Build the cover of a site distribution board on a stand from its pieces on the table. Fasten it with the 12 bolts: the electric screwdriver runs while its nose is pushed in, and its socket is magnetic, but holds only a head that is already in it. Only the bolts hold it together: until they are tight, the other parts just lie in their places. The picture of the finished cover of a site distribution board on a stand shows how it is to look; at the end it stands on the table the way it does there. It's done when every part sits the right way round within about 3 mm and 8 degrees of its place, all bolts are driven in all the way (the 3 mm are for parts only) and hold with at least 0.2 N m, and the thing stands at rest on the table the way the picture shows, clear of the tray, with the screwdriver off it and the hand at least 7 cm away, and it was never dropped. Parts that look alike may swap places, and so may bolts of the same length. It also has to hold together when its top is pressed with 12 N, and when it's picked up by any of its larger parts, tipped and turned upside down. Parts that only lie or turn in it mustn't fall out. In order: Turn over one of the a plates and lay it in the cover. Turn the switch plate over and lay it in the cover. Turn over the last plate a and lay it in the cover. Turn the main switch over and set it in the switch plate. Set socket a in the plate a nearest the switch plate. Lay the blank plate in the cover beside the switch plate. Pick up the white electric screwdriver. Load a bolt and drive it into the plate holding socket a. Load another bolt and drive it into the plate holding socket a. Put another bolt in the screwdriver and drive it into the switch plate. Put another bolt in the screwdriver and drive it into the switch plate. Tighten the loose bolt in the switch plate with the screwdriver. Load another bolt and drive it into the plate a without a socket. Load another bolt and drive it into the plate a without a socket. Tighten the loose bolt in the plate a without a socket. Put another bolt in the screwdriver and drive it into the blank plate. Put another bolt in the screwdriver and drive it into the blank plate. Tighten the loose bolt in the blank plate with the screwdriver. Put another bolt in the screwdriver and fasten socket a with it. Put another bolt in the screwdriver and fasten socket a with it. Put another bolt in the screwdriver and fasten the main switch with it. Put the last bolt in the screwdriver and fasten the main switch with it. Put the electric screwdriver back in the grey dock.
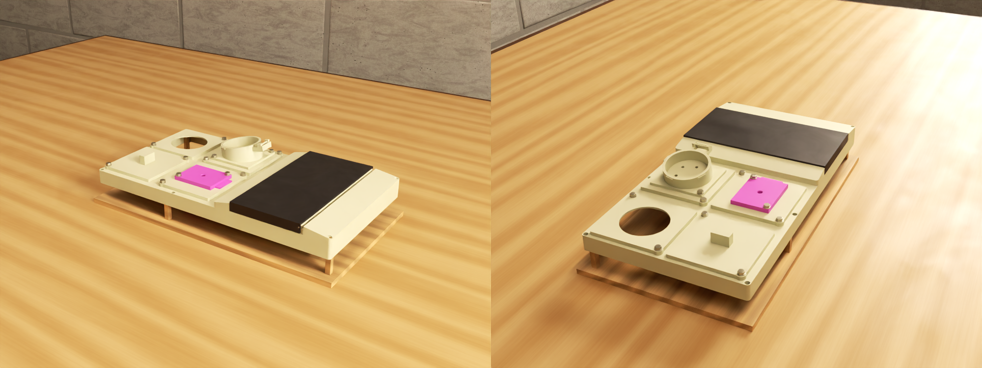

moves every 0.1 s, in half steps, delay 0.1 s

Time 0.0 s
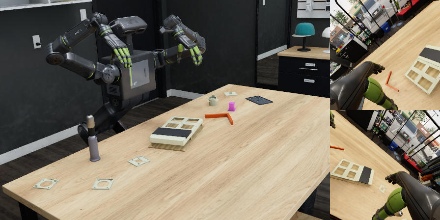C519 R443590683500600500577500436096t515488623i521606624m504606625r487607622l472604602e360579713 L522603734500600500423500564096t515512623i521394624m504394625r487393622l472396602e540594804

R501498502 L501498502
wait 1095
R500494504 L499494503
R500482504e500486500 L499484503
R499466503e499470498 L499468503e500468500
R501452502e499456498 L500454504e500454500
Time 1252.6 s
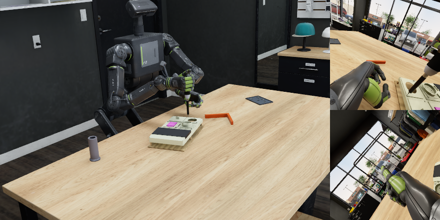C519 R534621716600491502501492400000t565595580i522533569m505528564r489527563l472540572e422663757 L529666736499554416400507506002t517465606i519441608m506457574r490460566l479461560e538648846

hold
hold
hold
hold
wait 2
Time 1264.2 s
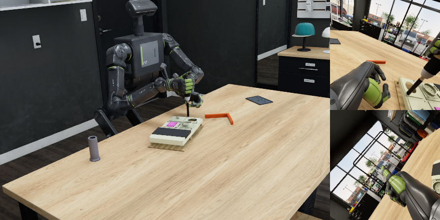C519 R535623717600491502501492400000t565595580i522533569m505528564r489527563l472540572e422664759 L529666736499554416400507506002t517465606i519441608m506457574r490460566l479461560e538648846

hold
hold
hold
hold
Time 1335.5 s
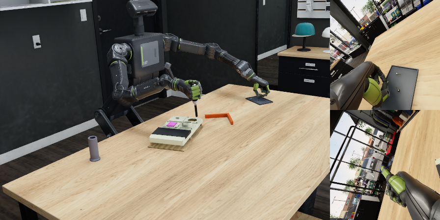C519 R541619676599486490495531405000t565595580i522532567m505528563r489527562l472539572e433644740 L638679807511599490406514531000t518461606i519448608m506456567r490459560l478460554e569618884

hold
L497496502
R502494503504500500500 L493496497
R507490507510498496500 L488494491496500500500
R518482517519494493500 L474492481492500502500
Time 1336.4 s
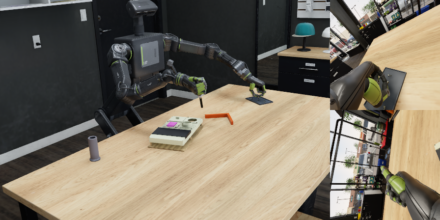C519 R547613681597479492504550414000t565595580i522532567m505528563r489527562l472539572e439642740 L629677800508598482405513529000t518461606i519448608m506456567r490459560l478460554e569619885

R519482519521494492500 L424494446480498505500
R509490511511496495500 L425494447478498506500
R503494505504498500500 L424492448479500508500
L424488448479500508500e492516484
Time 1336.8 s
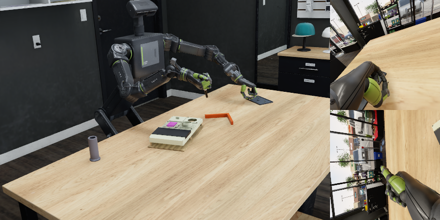C519 R552610685596473492512564424000t565595580i522532567m505528563r489527562l472539572e444641741 L613676788504594467404513525000t518461606i519448608m506456567r490459560l478460554e568623884

L424484448479498508500
L425486450479498508500
L427492451481498507500t500497498
L429490450481498507500e488524470
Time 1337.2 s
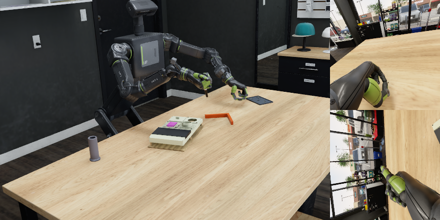C519 R552610685596473492512564424000t565595580i522532567m505528563r489527562l472539572e444640741 L597674776499588453403511523000t518461606i519448608m506456567r490459560l478460554e566627881

L424488446480500505500
L424486446478500506500
L423486444479498508500e477526458
L424488446479498508500
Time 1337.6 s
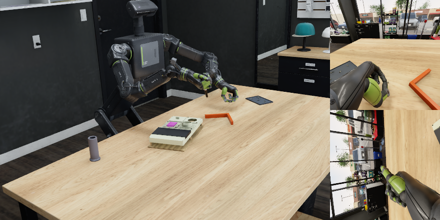C519 R552610685596473492512564424000t565595580i522532567m505528563r489527562l472539572e444640741 L578671761495578438402509520000t517461606i519448608m506456567r490459560l478460554e562634872

L424490446478498506500
L425490447480498505500e467528454
L427486446481498507500
L430486451481498507500
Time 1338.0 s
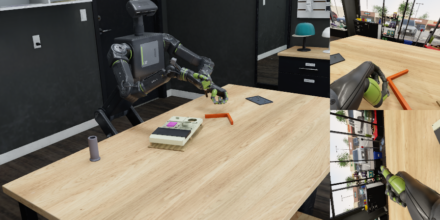C519 R552610685596473492512564424000t565595580i522532567m505528563r489527562l472539572e444640741 L562668748492568427402507517000t517461606i519448608m506456567r490459560l478460554e555640862

L434492458481498507500e464524461
L450494468486500504500
L467494480489500502500
L484496493
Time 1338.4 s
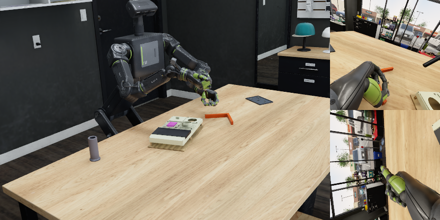C519 R552610685596473492512564424000t565595580i522532567m505528563r489527562l472539572e444640741 L549667739490558419401505516000t517461605i519448608m506456567r490459560l478460554e548645855

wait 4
L499496503
hold
hold
hold
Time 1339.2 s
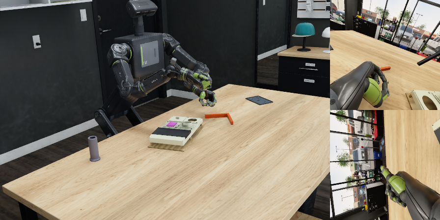C519 R552610685596473492512564424000t565595580i522532567m505528563r489527562l472539572e444640741 L548666738490557418401505515000t517461605i519448608m506456567r490459560l478460554e548645855

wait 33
R500500507 L500500504497498499500
R501506513 L500500504493494500500
R506516525 L500502504487490498500
R509526537 L500502504485486498500
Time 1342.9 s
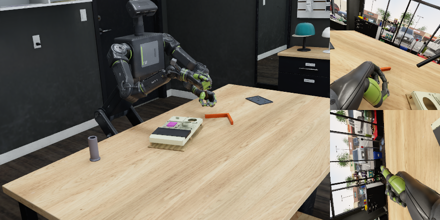C519 R552611687596473492512564424000t565595580i522532567m505528563r489527562l472539572e444641741 L548667738493554416401506512000t517461605i519448608m506456567r490459560l478460554e547646855

R509538546 L500504504482484497500
R509542549 L499502503480484498500
R508540547501502502500e511542540 L499502503485486498500
R507534542 L499500503490490499500
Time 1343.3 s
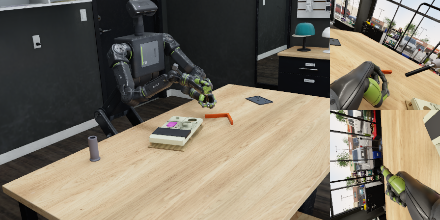C519 R554620696596474492511564424000t565595580i522532567m505528563r489527562l472539572e444649747 L549668739504543410400508500000t517461605i519448608m506456567r490459560l478460554e542652855

R507524534 L501498502494496499500
R506516525 L501498502
R503510517
R503504512
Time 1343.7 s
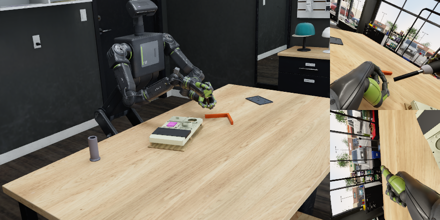C519 R556626702596474491511564424000t565595580i522532567m505528563r489527562l472539572e445656754 L549668738507540409400509497000t517461605i519448608m506456567r490459560l478460554e539653855

hold
R500496504
hold
hold
L499496503
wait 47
Lt500498499
hold
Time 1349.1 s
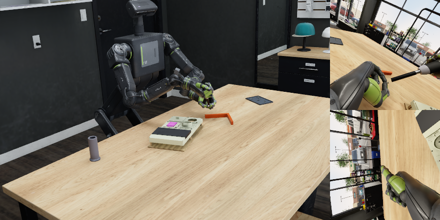C519 R556627703596474491511564424000t565595580i522532567m505528563r489527562l472539572e445656754 L549668738507540409400509497000t517461605i519448608m506456567r490459560l478460554e539653855

hold
Li501503498
hold
hold
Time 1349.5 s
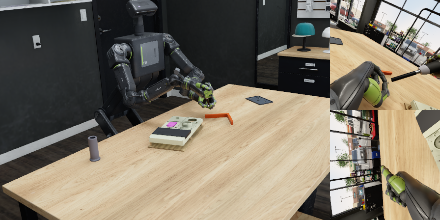C519 R556627703596474491511564424000t565595580i522532567m505528563r489527562l472539572e445656754 L549668738507540409400509497000t517461605i519448608m506456567r490459560l478460554e539653855

hold
hold
L500496500
L502492499
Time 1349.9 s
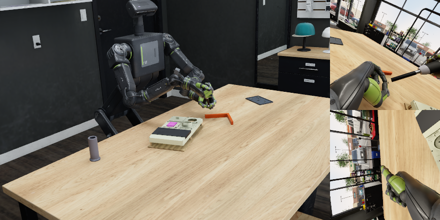C519 R556627703596474491511564424000t565595580i522532567m505528563r489527562l472539572e445656754 L549668738507540409400509497000t517461605i520448608m506456567r490459560l478460554e539653855

L501490497
L499490498
L500492500t501498499
L498492501
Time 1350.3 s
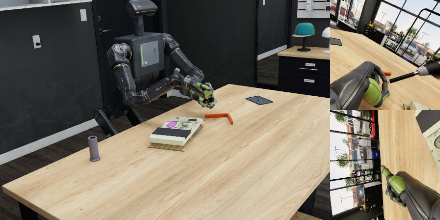C519 R556627703596474491511564424000t565595580i522532567m505528563r489527562l472539572e445656754 L549666737507540409400509497000t517461605i520448608m506456567r490459560l478460554e539653854

L498494501
L500494500
Li500502499
hold
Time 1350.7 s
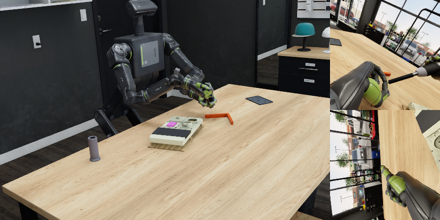C519 R556627703596474491511564424000t565595580i522532567m505528563r489527562l472539572e445656754 L549665737507540409400509497000t518461605i520448608m506456567r490459560l478460554e539652853

hold
L498498504
hold
L500498504
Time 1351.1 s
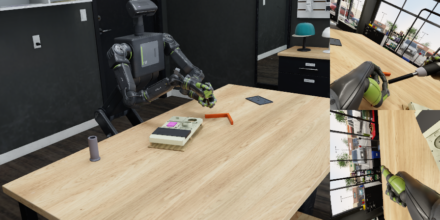C519 R556627703596474491511564424000t565595580i522532567m505528563r489527562l472539572e445656754 L549665737507540409400509497000t518461605i519448608m506456567r490459560l478460554e539653853

L501498502
hold
L498496501
L498496501
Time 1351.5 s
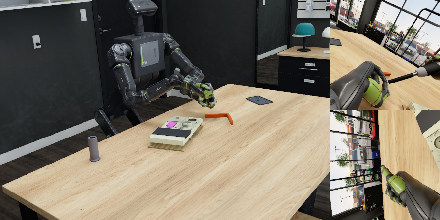C519 R556627703596474491511564424000t565595580i522532567m505528563r489527562l472539572e445656754 L549666737507540409400509497000t518461605i519448608m506456567r490459560l478460554e539653853

L501498502e504494495
L502500503
L502502508
L501504509
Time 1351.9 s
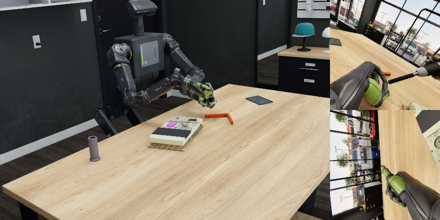C519 R556627703596474492511564424000t565595580i522532567m505528563r489527562l472539572e445656754 L550666737507540409400509497000t518461605i519448608m506456567r490459560l478460554e540652853

hold
L500498504
hold
hold
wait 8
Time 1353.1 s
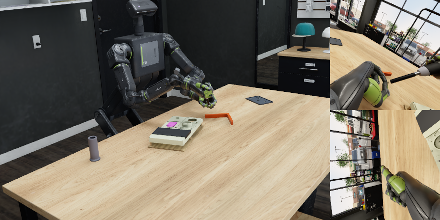C519 R556627703596474491511564424000t565595580i522532567m505528563r489527562l472539572e445656754 L550667738507540409400509497000t518461605i519448608m506456567r490459560l478460554e540652854

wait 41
L499496503504500502500
L501494502508500502500
L500490500511500503500
L498492501514502503500
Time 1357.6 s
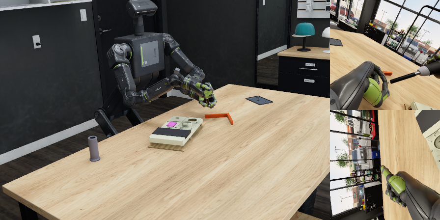C519 R556627703596474491511564424000t565595580i522532567m505528563r489527562l472539572e445656754 L550666738506544410400508497000t518461605i519448608m506456567r490459560l478460554e540652854

L498494501511502503500
L498494501507500503500
hold
L498494501
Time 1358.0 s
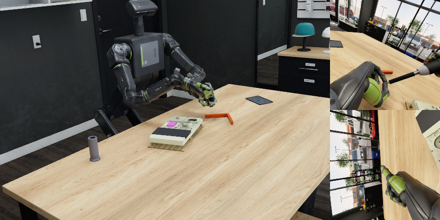C519 R556627703596474491511564424000t565595580i522532567m505528563r489527562l472539572e445656754 L549666738505550414400506498000t518461605i519448608m506456567r490459560l478460554e541650852

hold
hold
L498496501
hold
L499496503
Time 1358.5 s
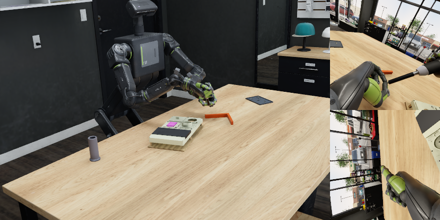C519 R556627703596474491511564424000t565595580i522532567m505528563r489527562l472539572e445656754 L549665737505550414400506498000t518461605i519448608m506456567r490459560l478460554e541650852

L502496503
L500496504
hold
hold
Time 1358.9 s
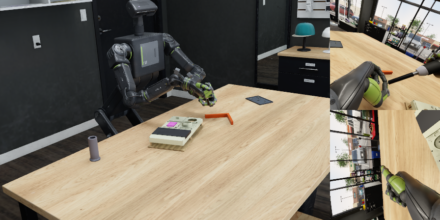C519 R556627703596474491511564424000t565595580i522532567m505528563r489527562l472539572e445656754 L549665737505550414400506498000t518461605i519448608m506456567r490459560l478460554e541650852

L498498501
L499500503
L500502504
L502504508
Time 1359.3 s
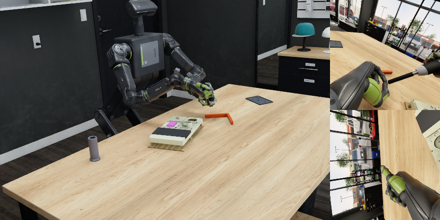C519 R556627703596474491511564424000t565595580i522532567m505528563r489527562l472539572e445656754 L549665737505550414400506498000t518461605i519448608m506456567r490459560l478460554e541650852

L502502508
hold
hold
L499498503
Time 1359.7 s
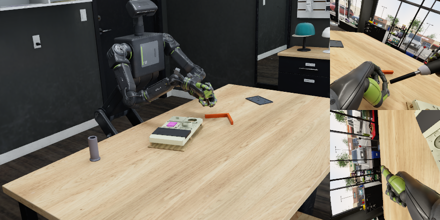C519 R556627703596474491511564424000t565595580i522532567m505528563r489527562l472539572e445656754 L550666738505550414400506498000t518461605i519448608m506456567r490459560l478460554e541650853

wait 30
Lt500498499
hold
hold
hold
hold
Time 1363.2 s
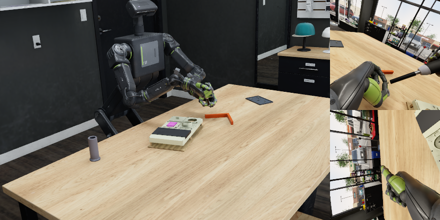C519 R556627703596474491511564424000t565595580i522532567m505528563r489527562l472539572e445656754 L550666738505550414400506498000t518461605i519448608m506456567r490459560l478460554e541650853

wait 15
L499496503
L498494501
L498492501
L498492501
L498494501
